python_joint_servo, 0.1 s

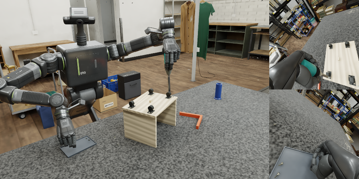R joints 74 64 -85 116 -142 65 -103, 501 -280 26, 3 5 -100, 98 -20 2, 0, tips 18 39 107, 19 52 108, 6 44 66, -10 41 60, -21 41 54. L joints 118 43 -89 77 99 -73 5, 601 212 332, -1 1 -100, -85 52 1, 28, tips 15 -20 124, 24 -62 126, 7 -65 125, -10 -43 56, -22 -42 51. Torso joints 217. Base. Camera 1336 -492 600, -77 53 -35, 57 82 -4
right.servo_j([1.297, 1.119, -1.485, 2.027, -2.485, 1.126, -1.801])
right.gripper.move(0.000)
right.move_thumb(0.018, 0.039, 0.107)
right.move_index(0.019, 0.052, 0.108)
right.move_middle(0.006, 0.044, 0.066)
right.move_ring(-0.010, 0.041, 0.060)
right.move_little(-0.021, 0.041, 0.054)
left.servo_j([2.068, 0.747, -1.551, 1.349, 1.721, -1.269, 0.091])
left.gripper.move(0.028)
left.move_thumb(0.015, -0.020, 0.124)
left.move_index(0.024, -0.062, 0.126)
left.move_middle(0.007, -0.065, 0.125)
left.move_ring(-0.010, -0.043, 0.056)
left.move_little(-0.022, -0.042, 0.051)
torso.move(0.217)
base.move(0.000, 0.000, 0.000)

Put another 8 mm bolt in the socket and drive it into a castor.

right.servo_j([1.323, 1.089, -1.411, 1.978, -2.267, 1.193, -1.670])
right.move_thumb(0.018, 0.042, 0.105)
right.move_index(0.020, 0.048, 0.105)
right.move_ring(-0.010, 0.041, 0.059)
left.servo_j([2.078, 0.673, -1.501, 1.303, 1.782, -1.315, 0.003])
left.gripper.move(0.013)
left.move_thumb(0.018, -0.046, 0.117)
left.move_index(0.022, -0.052, 0.122)
left.move_middle(0.006, -0.051, 0.118)
left.move_little(-0.021, -0.041, 0.051)
